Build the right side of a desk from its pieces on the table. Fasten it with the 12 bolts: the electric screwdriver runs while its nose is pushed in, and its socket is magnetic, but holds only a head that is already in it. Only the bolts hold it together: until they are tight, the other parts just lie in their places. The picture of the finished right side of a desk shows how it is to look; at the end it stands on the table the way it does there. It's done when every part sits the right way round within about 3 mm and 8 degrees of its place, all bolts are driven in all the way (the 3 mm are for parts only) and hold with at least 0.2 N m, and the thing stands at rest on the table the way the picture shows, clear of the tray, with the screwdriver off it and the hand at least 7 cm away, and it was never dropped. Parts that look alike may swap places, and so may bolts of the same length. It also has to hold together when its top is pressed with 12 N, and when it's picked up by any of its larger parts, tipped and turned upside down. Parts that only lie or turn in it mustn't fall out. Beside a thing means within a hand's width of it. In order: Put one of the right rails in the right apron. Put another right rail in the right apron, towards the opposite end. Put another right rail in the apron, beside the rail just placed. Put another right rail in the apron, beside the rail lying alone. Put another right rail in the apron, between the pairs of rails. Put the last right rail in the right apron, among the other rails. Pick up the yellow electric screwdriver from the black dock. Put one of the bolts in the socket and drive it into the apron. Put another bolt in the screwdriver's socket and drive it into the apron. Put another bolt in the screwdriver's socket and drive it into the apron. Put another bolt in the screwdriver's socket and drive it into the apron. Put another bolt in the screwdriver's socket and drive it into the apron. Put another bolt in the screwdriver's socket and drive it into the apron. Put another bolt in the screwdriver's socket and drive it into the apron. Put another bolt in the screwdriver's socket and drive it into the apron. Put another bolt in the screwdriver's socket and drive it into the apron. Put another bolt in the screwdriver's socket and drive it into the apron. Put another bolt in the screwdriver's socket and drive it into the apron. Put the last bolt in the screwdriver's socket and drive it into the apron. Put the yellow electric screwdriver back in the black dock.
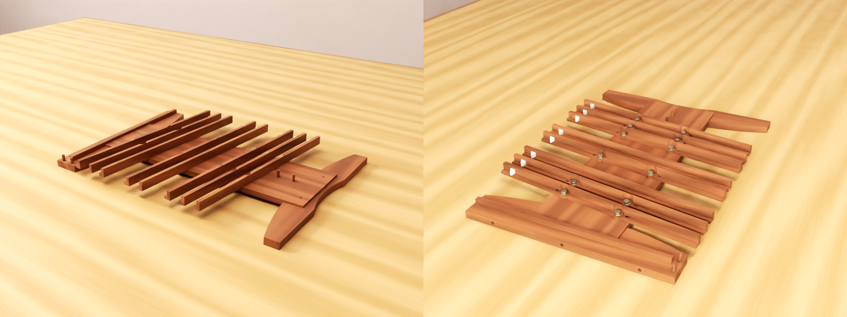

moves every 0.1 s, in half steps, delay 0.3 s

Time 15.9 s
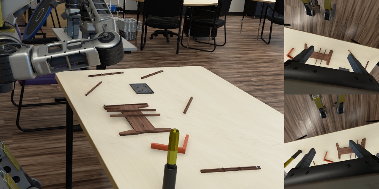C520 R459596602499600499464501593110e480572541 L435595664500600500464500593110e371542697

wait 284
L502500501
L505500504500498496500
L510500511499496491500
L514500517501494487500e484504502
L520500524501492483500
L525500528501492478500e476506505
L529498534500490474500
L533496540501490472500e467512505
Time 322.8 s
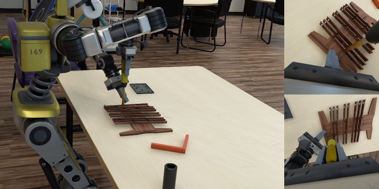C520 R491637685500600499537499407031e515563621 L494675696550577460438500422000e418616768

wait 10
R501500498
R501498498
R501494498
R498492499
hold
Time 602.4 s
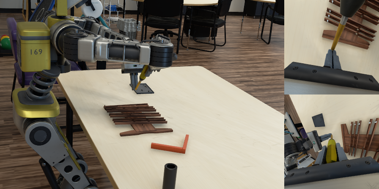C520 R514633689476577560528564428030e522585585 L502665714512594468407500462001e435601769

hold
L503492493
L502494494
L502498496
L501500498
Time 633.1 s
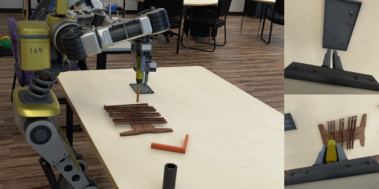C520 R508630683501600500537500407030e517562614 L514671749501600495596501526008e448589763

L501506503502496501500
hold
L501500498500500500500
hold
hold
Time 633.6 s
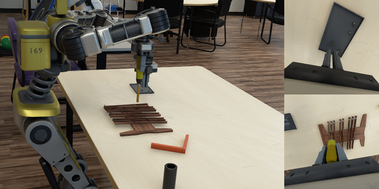C520 R508630683501600500537500407030e517562614 L515673752500600500589500545008e450589762

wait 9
L498504504498498499500
L496510505498494499500
L494518508498490499500
L493524510497488497500
L493526510496490498500
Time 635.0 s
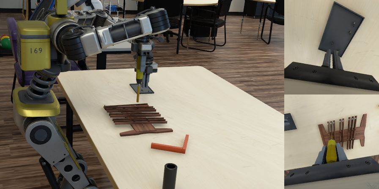C520 R508630683501600500537500407030e517562614 L515673752500600500589500545008e450589762

L495522507498494499500
L499514502
L498508499
L500504500
L500504500500500500492
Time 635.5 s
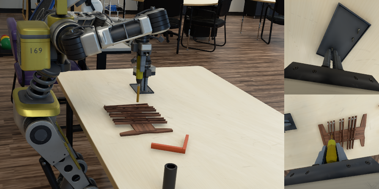C520 R508630684501600500537500407030e517562614 L514679754502600497585500552008e449593762

hold
hold
hold
hold
hold
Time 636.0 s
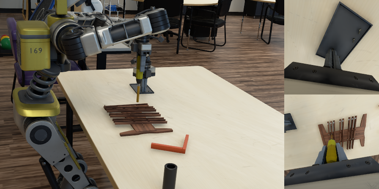C520 R508630683501600500537500407030e517562614 L514680754502600498585500553002e449593762

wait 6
R501498503504500502500 L498502499
R505500504511500505500 L498496499
R509506508524500510500 L497486497498502499500
R514510513540500517500 L498474490498508499500
R519510517554500521500 L496472485496520498500
R521510518563500525500 L493474482495538496500
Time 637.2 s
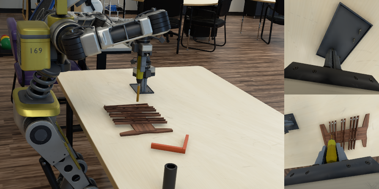C520 R508630684498600506537506407030e518563612 L514679754502600498585500553001e448593762

R520508515560500523500 L490482478492556492500
R515506511545500517500 L490490474490570489500e482496512
R509502508528500510500 L490496474488576486500
R505500504513500506500 L490496474489580484500
L488496473492580483500
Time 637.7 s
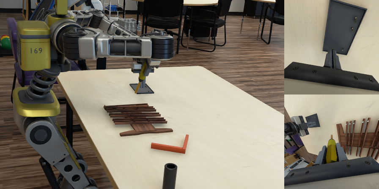C520 R513633689479583553530556423030e522580590 L512673749504600492598497521001e445590765

L488496473493580480500
L490496474492580477500
L490496474493580475500
L490496474494578473500
L490496474495578472500
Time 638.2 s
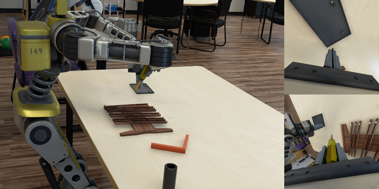C520 R514634690477577559528564428030e522586585 L509672742509597478585481451001e439592768

L490496474496578468500
L491494475497576466500
L490494474497576466500e482506506
L490494474498574464500
L490496474500574461500
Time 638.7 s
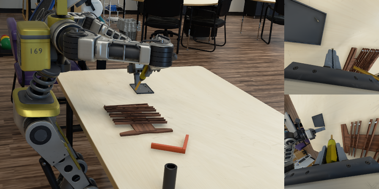C520 R514634690477577559528564428030e522586585 L506671735514593466523463410001e433595770

L490496472500572459500
L488494471501572457500
L488494471500570454500
L491496475501566457500
L492496479502558460500
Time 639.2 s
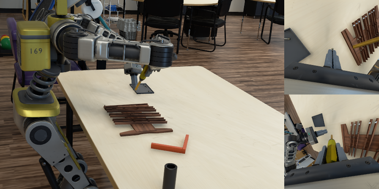C520 R514634690477577559528564428030e522585585 L503669727519587454449468420001e428598771

L493496482502546466500
L494498489501530477500
L498500495501518487500
hold
hold
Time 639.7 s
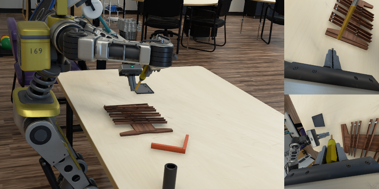C520 R514634690477577559528564428030e522585585 L501668721522580445409496458001e424602772

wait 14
L499500497
L501500494
L501500487
L504498480
L505498478
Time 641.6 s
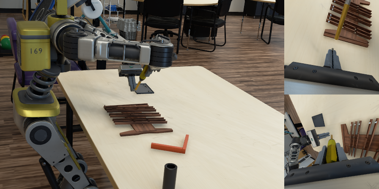C520 R514634690477577559528564428030e522585585 L501668721522580444407499463001e423602772

L506496481e513494499
Re500496500 L504494485
L506490487
L504488491
L501490492
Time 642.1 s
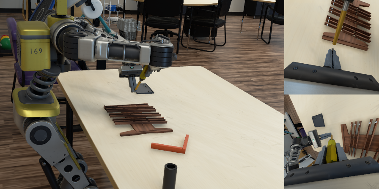C520 R514634690477577559528564428030e522586585 L502668716522580444407499463001e426602771

L504488491
L505488489
L505486489
L505486489
hold
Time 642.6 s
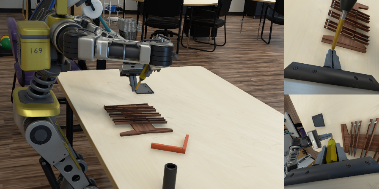C520 R514633689476577559528564428030e522585585 L503666714522580444407499462001e427601771

L506490492
L504494495
L503496497
L503498499
L501500503499500497500
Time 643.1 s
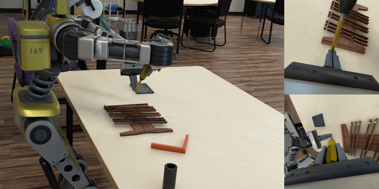C520 R514633689476577559528564428030e522585585 L503665713521580445407499463001e428600771

L499500502
L499500502
hold
hold
hold
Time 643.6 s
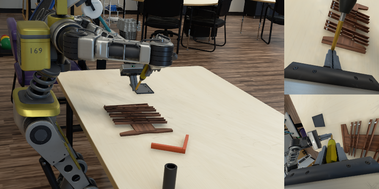C520 R514633689477577560528564428030e522585585 L503665713522580444407499463001e428600771

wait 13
L499500502
hold
L499502502
L499502502
L499502502
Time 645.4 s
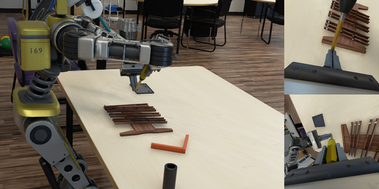C520 R514634690477577560528564429030e522585585 L503665714522580444407500463001e427601771

hold
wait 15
L500502500500500500514
L500502500500500500508
hold
hold
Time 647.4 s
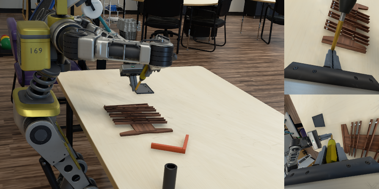C520 R514634690477577560528564428030e522585585 L503666714522580444407500463001e427601771

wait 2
L499498502
R501496498 L498498506
R500492496 L496498509
R500488489496500498500 L492496509498502499500
R500488480487500494500 L491496501496504498500
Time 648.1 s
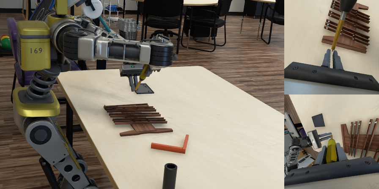C520 R514634690477577559528564428030e522585585 L503666714522580444407500463009e427601771

R497490466469500487500 L495498476492508499500
R495490452453500482500 L499500447487514499500
R494492443440500477500 L500502419484518497500
R494498439435500474500 L501504402483520495500
R495502450446500479500 L502508399481520494500
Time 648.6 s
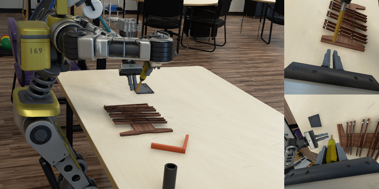C520 R514632685481585550531553421030e521579586 L501665713521578441406499466009e426601771

R498506464463500484500e490464544 L503510406481518494491
R500508480480500491500 L502512425485514496500
R499506491 L501512446488510497500
L502512470
L501510487498502499500
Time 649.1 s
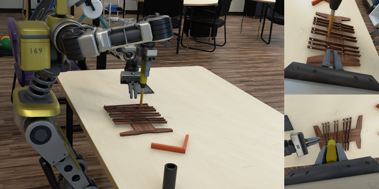C520 R513631672498600506537507407030e520565599 L502667692513567427402499482009e436611765

R500498500498500499500
hold
L502500501
hold
hold
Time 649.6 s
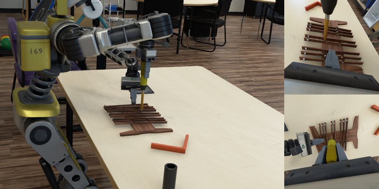C520 R513633670501600500537500407030e519564600 L502669681509562422401500488000e439615761

hold
hold
hold
hold
hold
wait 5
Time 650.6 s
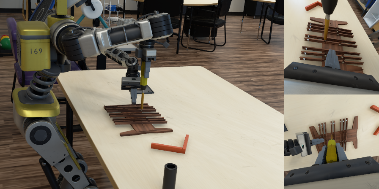C520 R513633670501600500537499407030e519564600 L503669682509562422401500488000e439615761

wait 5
R499502502 L501502494
R499504502 L501506487
R499508502 L502510479
R500512500 L504514476
R500514500 L503516477
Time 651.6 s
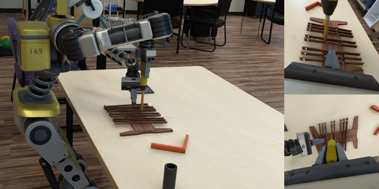C520 R513633670501600500537499407030e519564600 L503670681509562422401500488000e439615761

R498512499 L503516482
R498508499 L501512492
R500506500 L499508497
R500506500
hold
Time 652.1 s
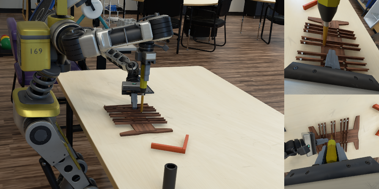C520 R512636671501600500537499407030e520566601 L504673675509562422401500488000e442618758

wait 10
R500502500
R500500500
R501496498
R501494498
R500492500
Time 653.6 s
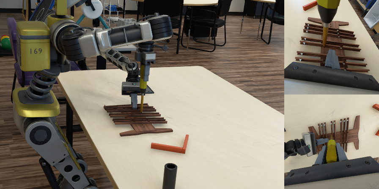C520 R512637671501600500537499407030e520566601 L504673675509561422401500488000e442618758

R500494500
R500500500
R502504501
R502506501
R502506501
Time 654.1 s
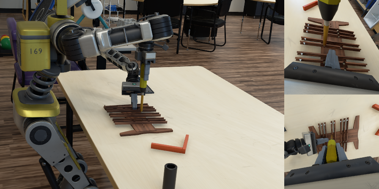C520 R512636670501600500537499407030e520565601 L504673675509561422401500488000e442618758

R500504500
R500502500
hold
hold
hold
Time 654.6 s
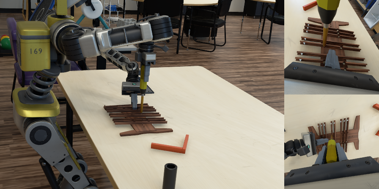C520 R512637670501600500537499407030e520566601 L504673675509561422401500488000e442618758

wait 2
R500500500
hold
R500504500
R500506500
R500508500
R500512500
R500514500
hold
